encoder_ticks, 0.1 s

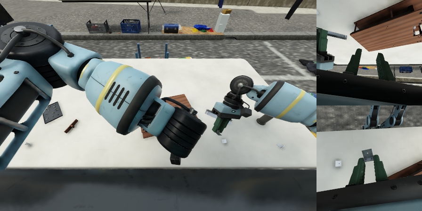R joints 84 55 -74 100 -77 97 36, 391 -268 138, -45 23 -86, -7 95 29, 20. L joints 121 1 -101 123 56 -85 101, 372 -82 245, 57 -19 -80, 41 91 7, 34. Torso joints 456. Base. Camera 159 0 605, 62 0 -78, 0 -100 0
2999,2668,1210,3184,1171,3150,2462,20,3419,2065,898,3447,2688,1079,3194,34,456,0,0,2048

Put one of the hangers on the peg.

3017,2588,1212,3125,1246,3185,2609,10,3417,2067,896,3446,2685,1081,3193,34,456,0,0,2048
